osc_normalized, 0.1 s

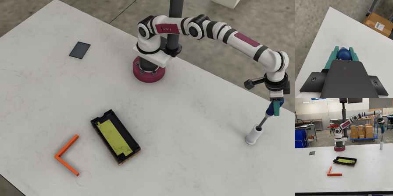R 80 604 271, -14 34 -93, 93 37 -1, 35. Camera 766 509 1086, -47 -32 -83, -56 83 0

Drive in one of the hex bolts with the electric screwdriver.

[0.003, 0.000, 0.023, 0.000, 0.000, 0.000, 0.99]
